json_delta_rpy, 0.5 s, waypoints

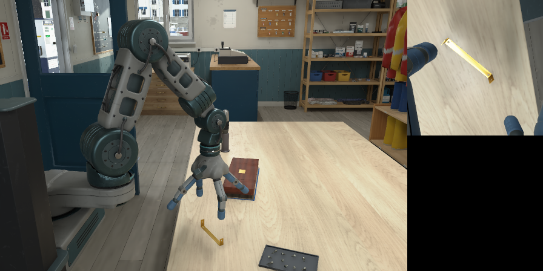R 235 -397 866, 1 1 -100, 88 48 1, 130, tips 0 -75 158, 124 0 138, 0 74 158, -124 0 138. Base. Camera -715 -453 1374, 95 7 -30, 7 -100 -1

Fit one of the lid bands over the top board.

{"arm": {"position": {"x": -21.0, "y": -0.4, "z": -23.6}, "rotation": {"roll": -0.3, "pitch": 0.2, "yaw": 3.6}, "thumb": {"thumb_x": 0.0, "thumb_y": -0.2, "thumb_z": 0.0}, "middle": {"middle_x": 0.0, "middle_y": 0.6, "middle_z": 0.3}, "ring": {"ring_x": 0.3, "ring_y": 0.0, "ring_z": 0.4}}, "base": {"forward": -0.1, "left": 0.0, "turn_left": 0.0}}
